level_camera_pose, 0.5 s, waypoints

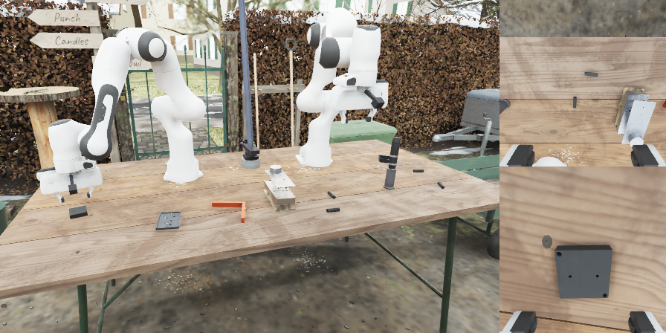R -649 509 1073, 0 100 0, -87 0 -49, 76. L 359 212 1049, 0 100 0, -96 0 -29, 80. Camera 575, 0 34 94, 100 0 0
R338627518500600500413500451076 L590553512500600500404500471080

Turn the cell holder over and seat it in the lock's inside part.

R339639515500600500413500450076
